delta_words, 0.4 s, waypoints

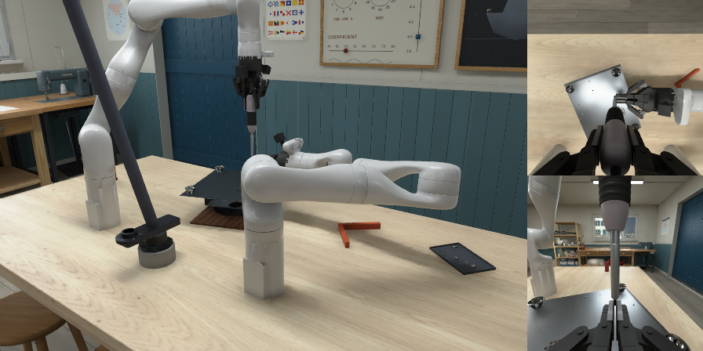R -29 413 1419, -79 9 60, 61 0 79, 2. L -46 220 1431, 0 100 0, 79 0 -61, 31. Camera 599, -1 31 95, 100 2 0

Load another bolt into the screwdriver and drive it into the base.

R up 1 tipaway 0 close 1 L down 2 tipaway 0 close 10
